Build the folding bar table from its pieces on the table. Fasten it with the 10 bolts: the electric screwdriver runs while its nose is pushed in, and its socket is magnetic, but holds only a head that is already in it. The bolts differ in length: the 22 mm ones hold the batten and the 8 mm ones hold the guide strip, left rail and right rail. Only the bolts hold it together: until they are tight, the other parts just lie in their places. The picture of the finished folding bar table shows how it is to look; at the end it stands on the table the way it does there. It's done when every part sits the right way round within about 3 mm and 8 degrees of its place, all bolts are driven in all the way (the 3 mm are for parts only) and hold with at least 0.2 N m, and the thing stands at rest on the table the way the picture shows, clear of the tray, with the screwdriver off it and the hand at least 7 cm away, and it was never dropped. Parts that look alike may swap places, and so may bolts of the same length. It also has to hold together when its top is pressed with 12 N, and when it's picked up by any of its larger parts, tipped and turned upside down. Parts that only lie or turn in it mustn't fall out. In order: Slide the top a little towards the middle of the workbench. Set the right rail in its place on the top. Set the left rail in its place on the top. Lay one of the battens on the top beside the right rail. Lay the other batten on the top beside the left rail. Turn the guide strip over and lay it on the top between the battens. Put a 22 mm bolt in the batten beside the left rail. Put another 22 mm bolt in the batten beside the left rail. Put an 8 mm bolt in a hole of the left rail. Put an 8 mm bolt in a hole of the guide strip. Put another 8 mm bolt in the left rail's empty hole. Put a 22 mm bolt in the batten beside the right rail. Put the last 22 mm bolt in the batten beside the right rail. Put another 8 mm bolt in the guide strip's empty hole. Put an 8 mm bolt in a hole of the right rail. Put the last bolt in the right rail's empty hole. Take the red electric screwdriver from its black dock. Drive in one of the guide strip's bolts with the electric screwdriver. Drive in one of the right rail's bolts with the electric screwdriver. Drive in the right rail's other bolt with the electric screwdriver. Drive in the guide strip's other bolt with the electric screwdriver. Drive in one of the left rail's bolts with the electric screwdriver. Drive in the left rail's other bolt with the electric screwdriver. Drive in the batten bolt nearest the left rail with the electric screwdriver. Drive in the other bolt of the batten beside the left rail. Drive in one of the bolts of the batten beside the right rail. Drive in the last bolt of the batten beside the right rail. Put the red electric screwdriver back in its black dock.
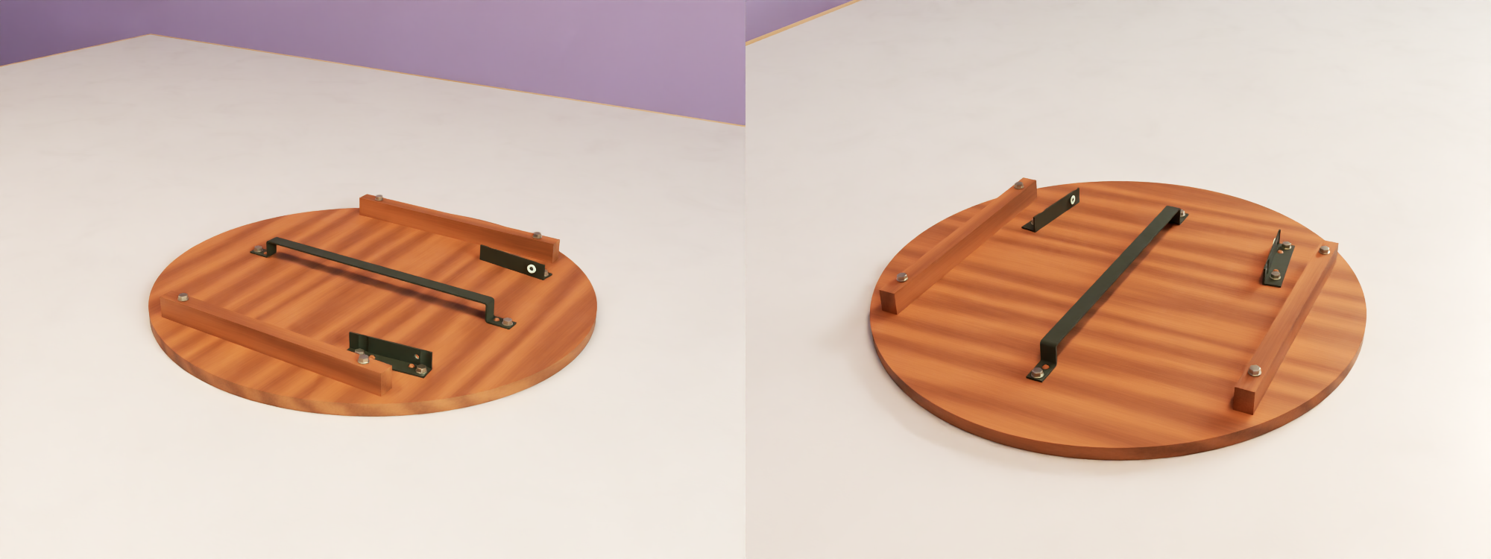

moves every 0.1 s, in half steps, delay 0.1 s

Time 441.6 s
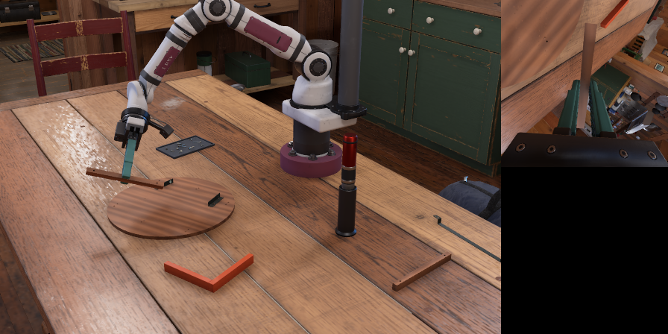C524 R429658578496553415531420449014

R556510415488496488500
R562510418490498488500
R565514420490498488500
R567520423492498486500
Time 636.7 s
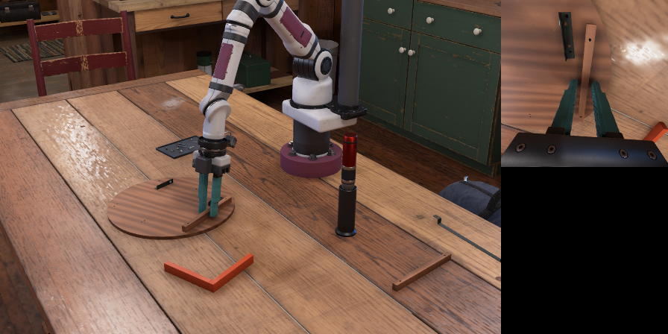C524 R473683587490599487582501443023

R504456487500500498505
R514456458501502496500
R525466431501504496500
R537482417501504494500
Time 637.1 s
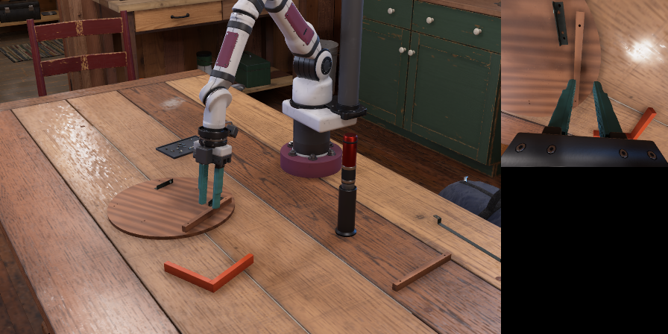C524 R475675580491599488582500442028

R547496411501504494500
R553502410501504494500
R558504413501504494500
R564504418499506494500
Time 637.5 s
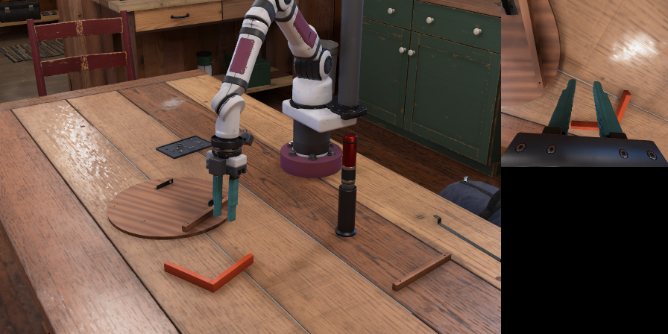C524 R485673561494599491580499440028

R569506421499506494500
R574506428501506496500
R581506433501506496500
R587506436501504496500
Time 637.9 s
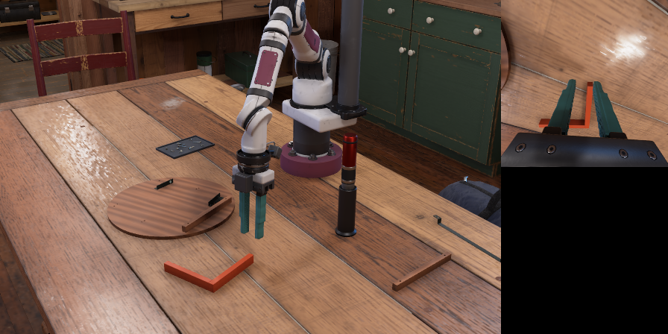C524 R501674545497600493577498436028

R590506441501504496500
R593506448501506496500
R594506454501506496500
R597506461501506496500
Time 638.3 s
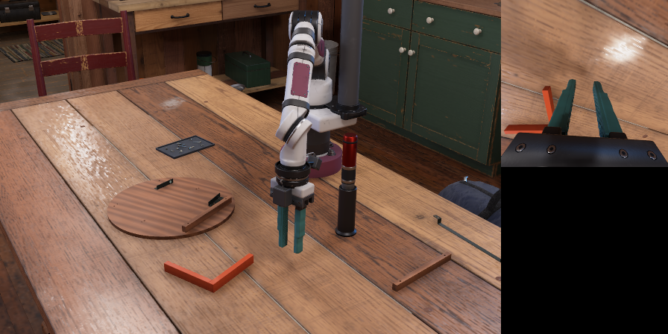C524 R521675533498600495574498433028

R600508465501508496500
R601508472501508496500
R602506478500506498500
R604504484500506498500
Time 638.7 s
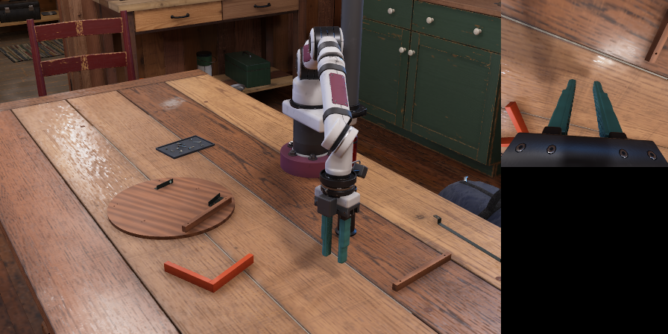C524 R543677526499600497570499429028

R606504489501506496500
R606504497503508496500
R603504502502508498500
R599504506500506498500
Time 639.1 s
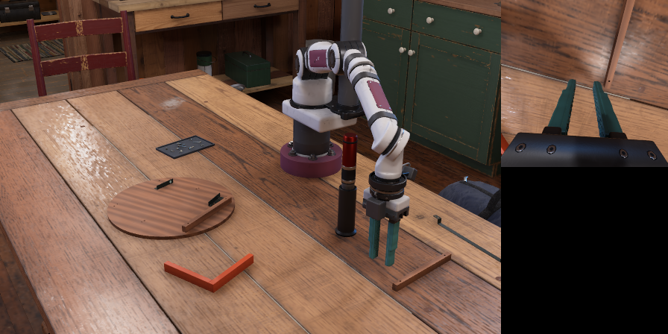C524 R566677525500600499566500425028

R588504508500506498500
R569506511502506498500
R545504508
R522502504
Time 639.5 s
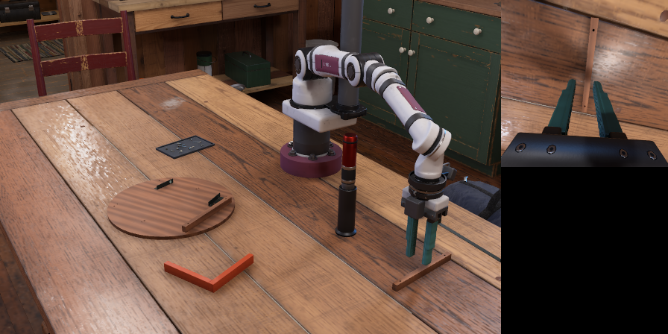C524 R583678527500600501563501422028

hold
hold
hold
hold
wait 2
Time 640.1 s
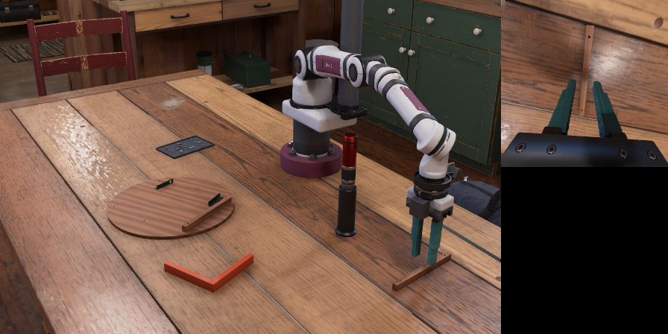C524 R585678527500600500563500422028

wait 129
R500502500
R502512500
R502522500
R500526500
R498526500
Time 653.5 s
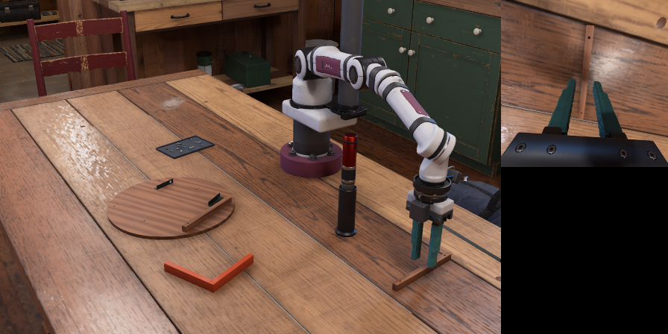C524 R585681527500600501563500422028

R500524500
R500518498
R500510498
hold
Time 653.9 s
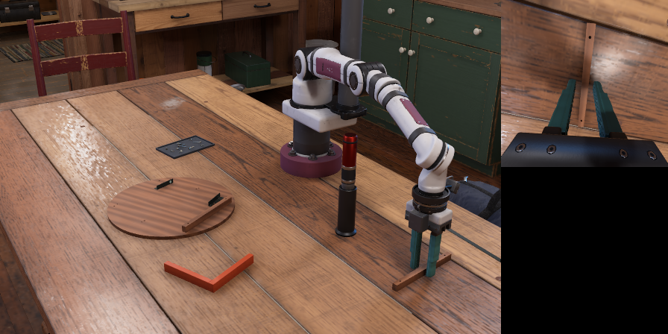C524 R585686527500600501563500422028

hold
R500500500500500500472
hold
hold
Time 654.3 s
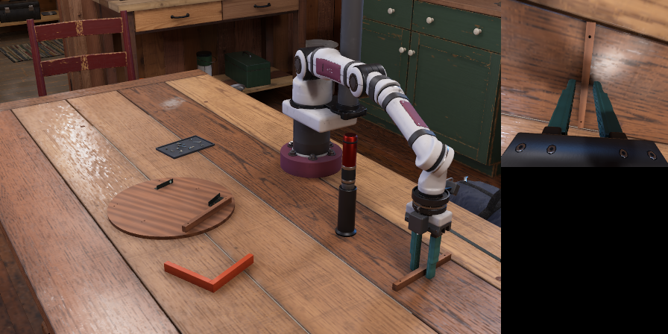C524 R585686527500600501563500422027

hold
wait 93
R500498500
R500484500
R500466500500500498500
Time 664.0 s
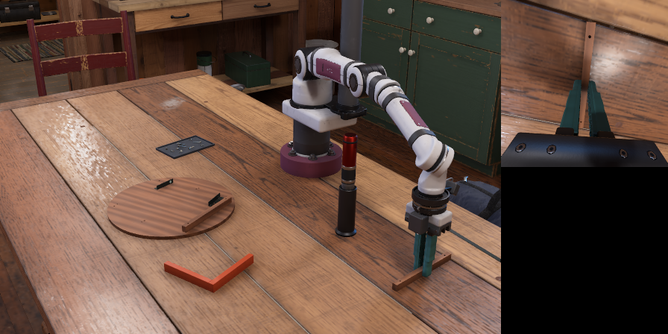C524 R585686527500600501563500422010

R487452502505498493500
R469444504509494485500
R450450509513490474500
R433460510515486464500
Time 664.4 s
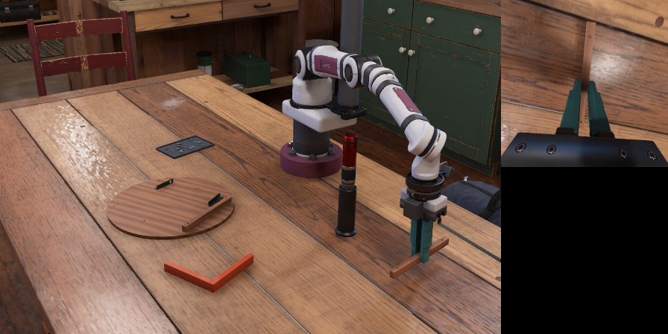C524 R581676527506600503565498424010

R427468509510484455500
R428474507505484450500
R428478503497486449500
R431480500489490449500
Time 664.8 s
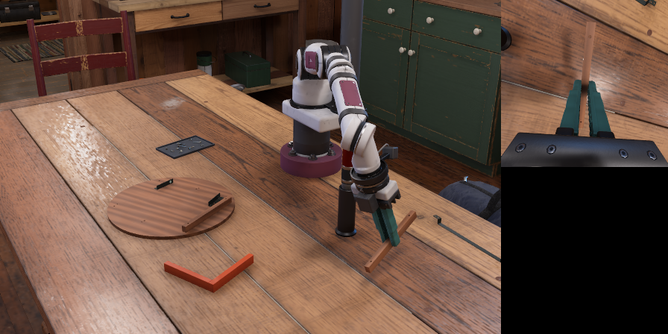C524 R566668529537592512570481431010

R428478495480494452500
R425476490476496453500
R423478490471498456500
R420478492467504459500
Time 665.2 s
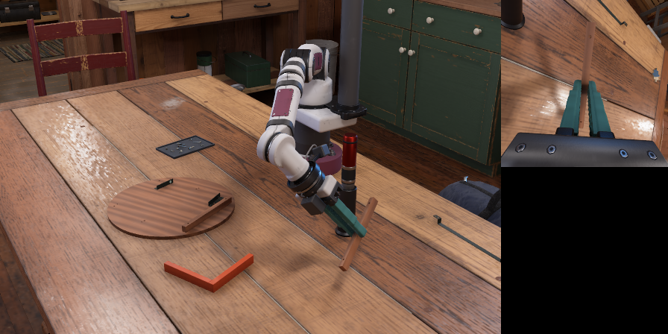C524 R550663528568573504560447440010

R418480491462508463500
R416480493459510466500
R412482494458514472500
R409486496458518476500
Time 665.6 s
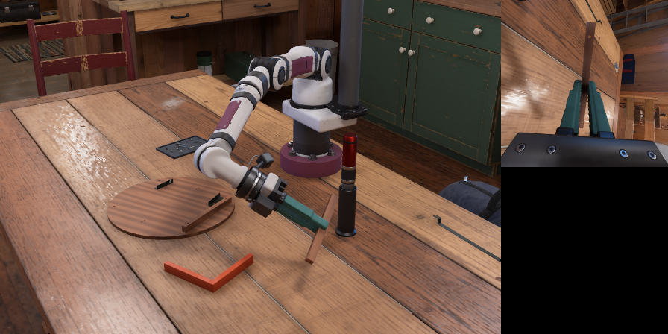C524 R532658526586549482538418457010

R411488500459518478500
R414492503462520483500
R430496504470518488500
R450500505477514494500
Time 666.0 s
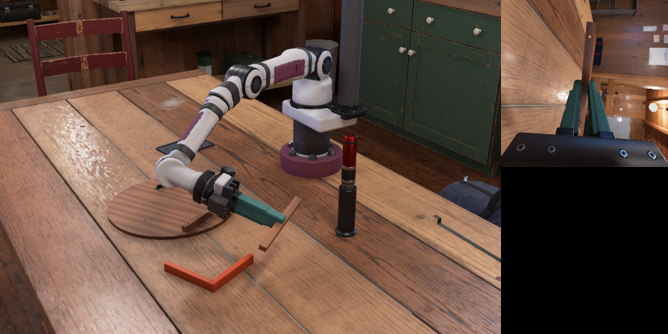C524 R512655526587525459519404481010

R473502503486508497500
R490500500
hold
hold
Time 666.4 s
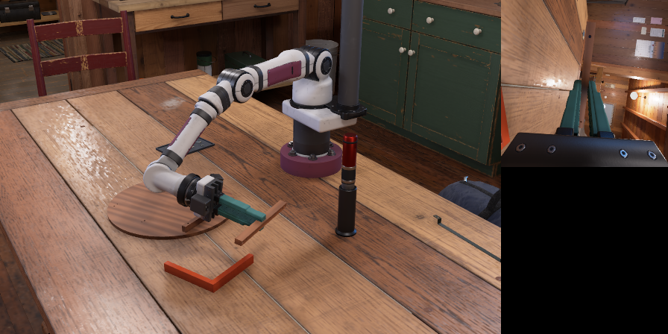C524 R505655526585517450515401491010

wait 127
R500500502
R487500506514504499500
R469498513533510500500
R453496522549516501500
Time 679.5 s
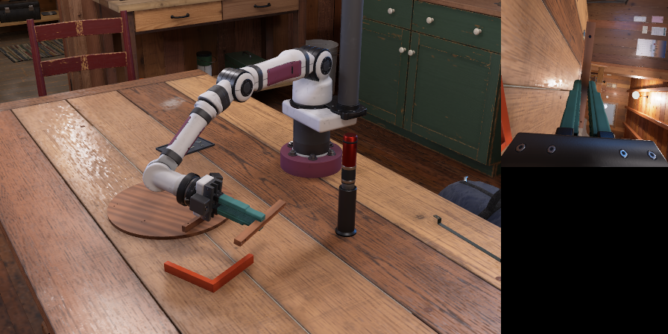C524 R504655527585519450514402486010

R444496528559522499500
R439500536563528499500
R438504542563530499500
R436508547562534497500
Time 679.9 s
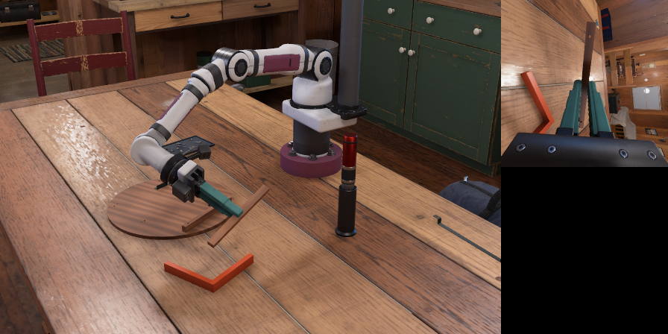C524 R492655533576540449507416446010

R438510552560538497500
R435508555557542498500
R433506557555544500500
R434510561553546497500
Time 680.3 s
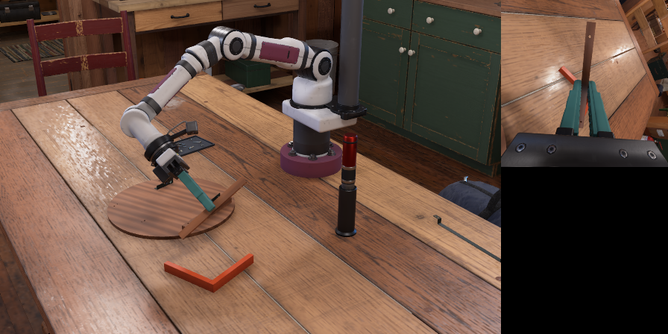C524 R478657544563560451484449416010

R433512565553550497500
R435514567551552499500
R438516572547554500500
R438516574545558500500
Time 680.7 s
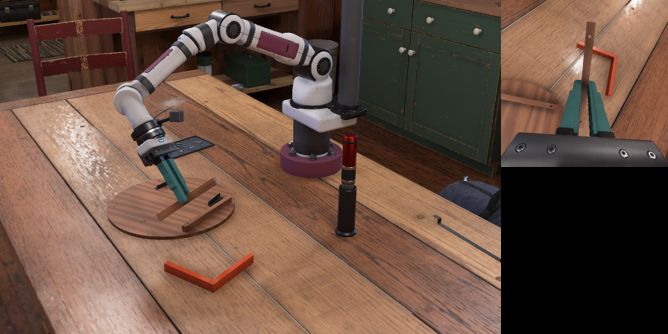C524 R463659558547577458450484415010

R440516574545560500500
R442518575540560501500
R443518579538562503500
R446520584538564503500
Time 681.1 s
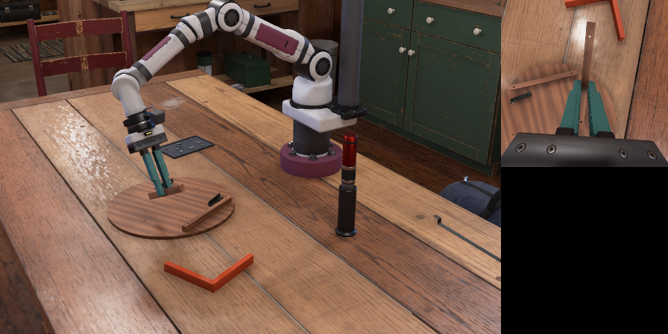C524 R449663574530589467417507444010

R445520590536566504500
R447520592533566506500
R451520589529566507500
R453522589527566509500
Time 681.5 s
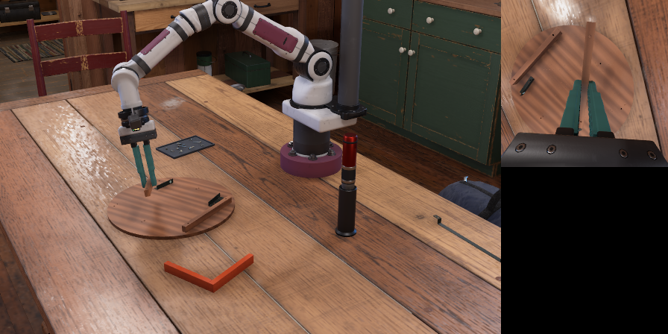C524 R437667593515597480401514494010

R458526588527566509500
R464532577523560510500
R472538566517550509500
R482540543511532506500
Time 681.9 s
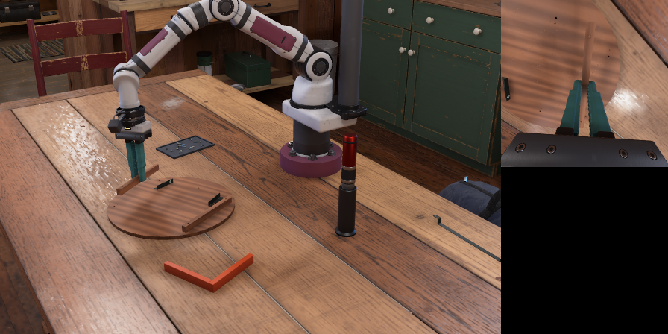C524 R428673612503600494410505543010

R492540521508514503500
R499526508504504503500
R502510502
hold
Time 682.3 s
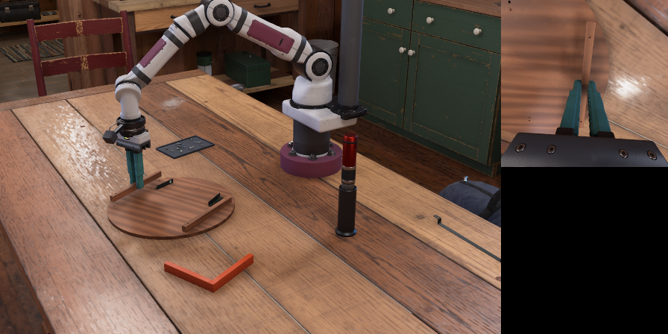C524 R425681618499600499418500557010

hold
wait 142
R500502500
R500508502500500498500
R499512504
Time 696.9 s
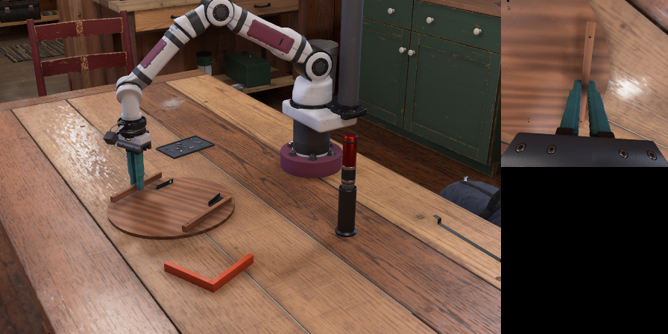C524 R426681618499600499417500556010

R499512504
R500510502
R498508500
R498506500
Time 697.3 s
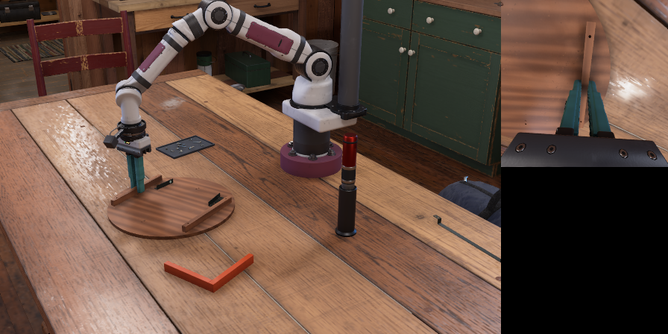C524 R425684619500600499418500557010

hold
hold
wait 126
R498502502500500500514
R498502502500500500513
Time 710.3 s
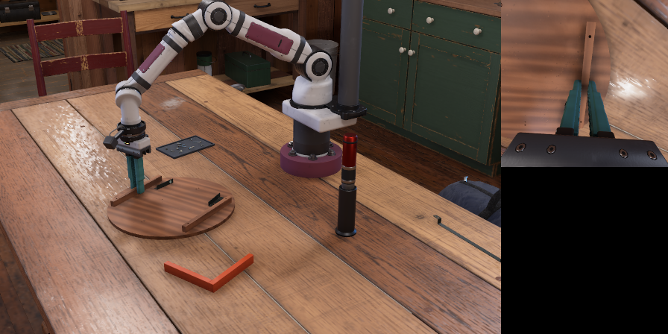C524 R425684619500600499418500557010

R500502500
hold
hold
hold
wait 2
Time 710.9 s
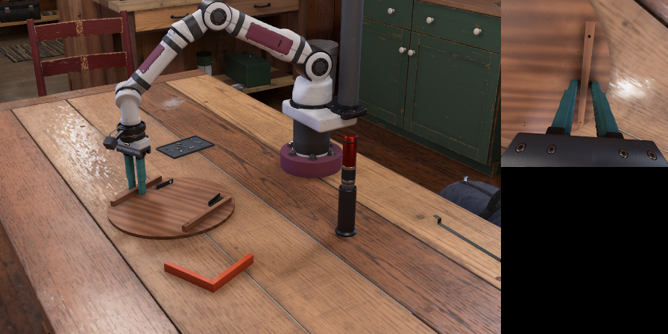C524 R425684619500600499418500557023

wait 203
R500498500
R500480500
R501460494500498500511
R511450472498490500500
R523454443496480499500
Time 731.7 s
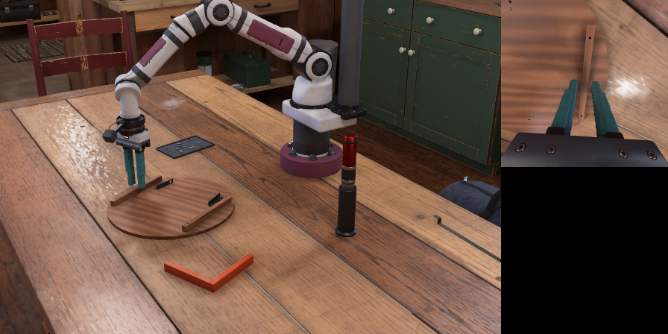C524 R426678618500600499417500555025

R534468423494472497500
R542484412492466497500
R549492411492464497500
R555494412491464496500
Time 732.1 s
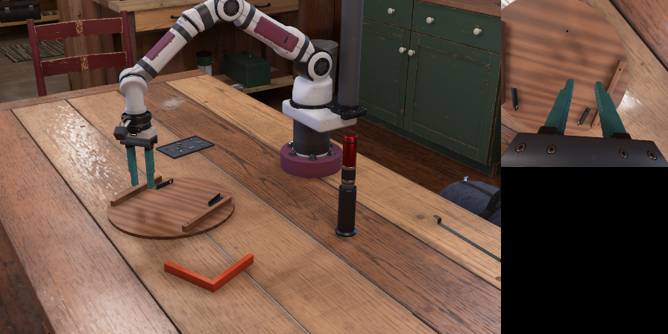C524 R434672601501600495406503535034

R562498416491464494500
R570500419491464494500
R575504424491464494500
R578504429493464495500
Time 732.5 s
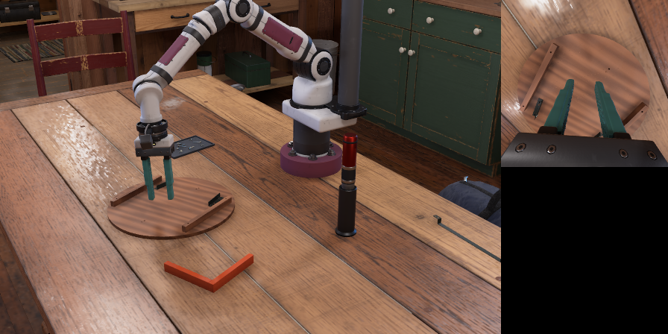C524 R448672582506599490401507508034

R583506434493464493500
R586506438492462490500
R592506441492462490500
R593506446493464493500
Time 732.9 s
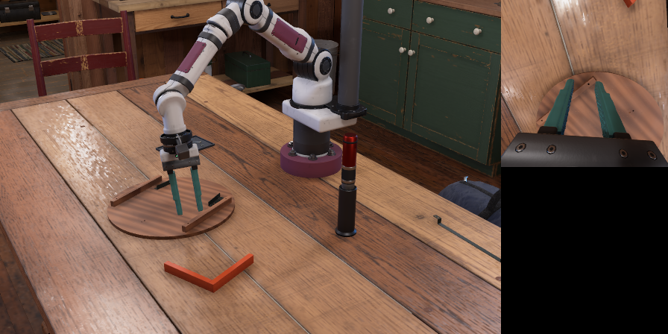C524 R466673568514598489403511480034

R592504450493464493500
R594504454492462490500
R595502456492464490500
R597498459491464492500
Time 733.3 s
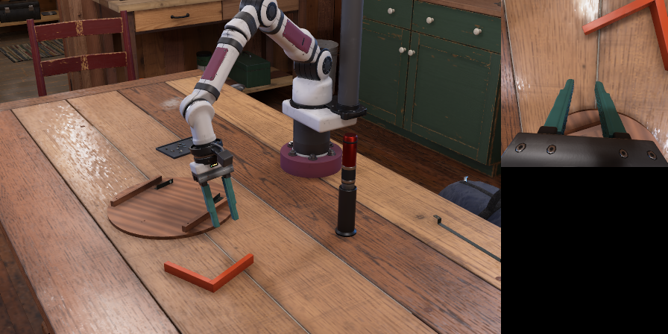C524 R487674558522597489413514453034

R597494461491464492500
R596492463491464492500
R598490465489464494500
R598488465487464494500
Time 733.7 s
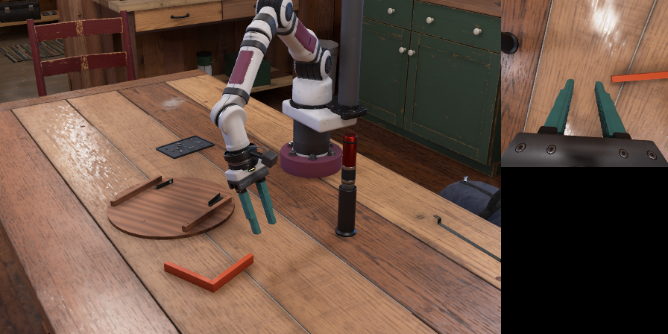C524 R508672549529595490430514430034

R599486469487464494500
R602484474487464494500
R604482478489466494500
R603482482489466494500
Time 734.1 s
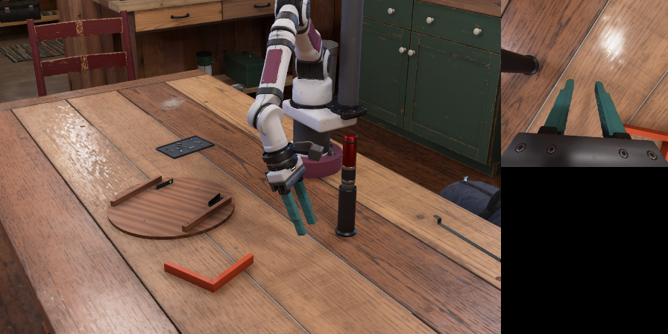C524 R531669543534593490451509413034

R602484486487466492500
R601486490487466492500
R600486496487466492500
R601486502489464492500
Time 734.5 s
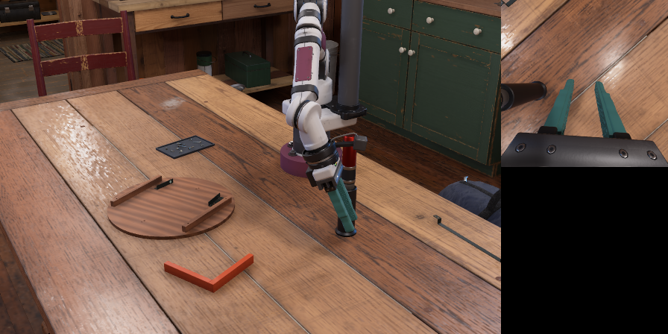C524 R553665540541591492476502403034

R601490512491466492500
R603494525492466490500
R599498536494466489500
R594504543496466489500
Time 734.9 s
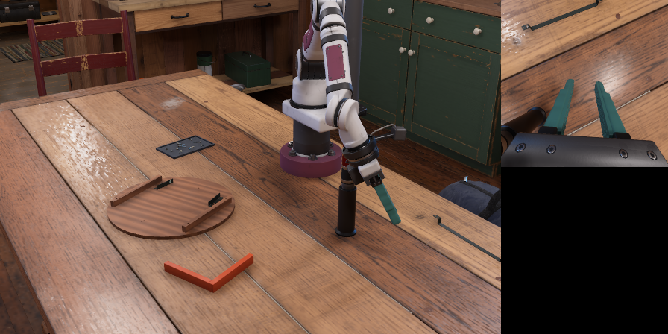C524 R575663545547588497502496400034

R588516555500466490500
R580526563502468490500
R568532571504470491500
R561534578508470491500
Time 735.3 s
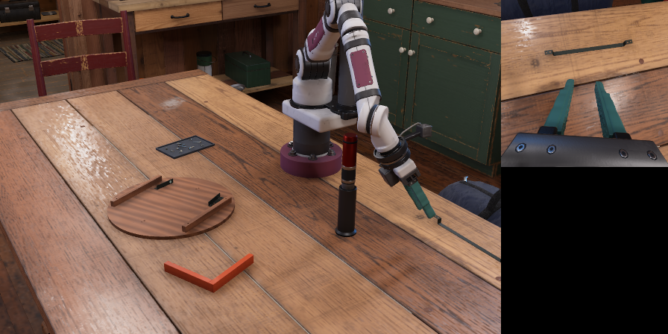C524 R594667557552585509526495404034

R550536582510474492500
R538538582510478492500
R526532568509482494500
R517522550509486496500
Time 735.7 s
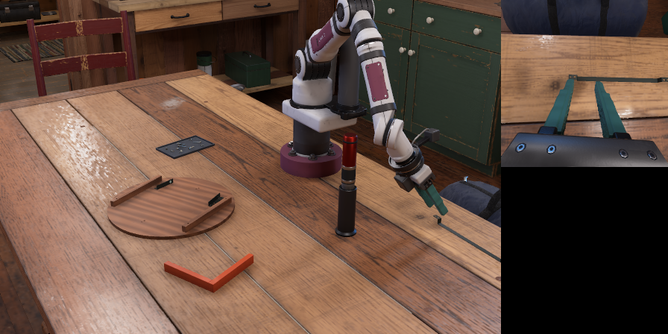C524 R604675575553581524543498410034

R507512528
R502504511
hold
R500500500
hold
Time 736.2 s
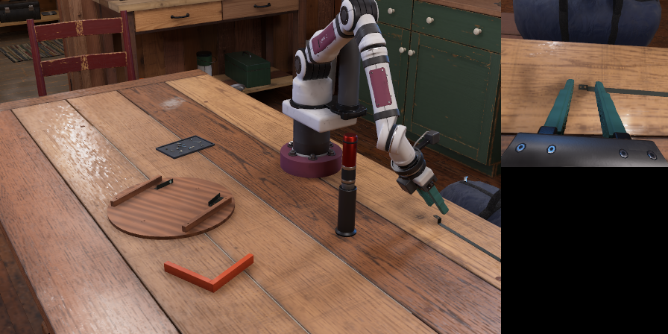C524 R605677580553580529547500412034

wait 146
R500510502
R502520502500498500500
R502524500
R500524500
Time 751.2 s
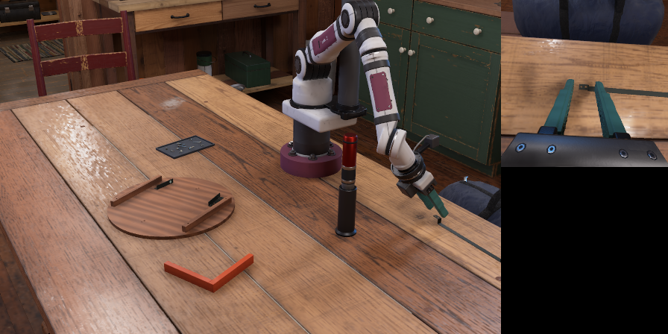C524 R606680580553580529548501412034

R498522500
R500518500
R500510500
hold
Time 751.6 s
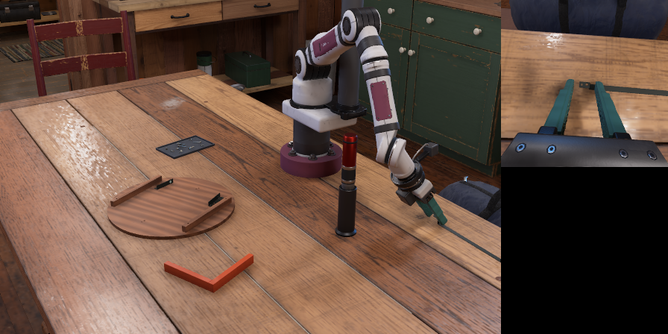C524 R606684580553580529548501412034

R500500500
R500500500500500500466
hold
R500500500
hold
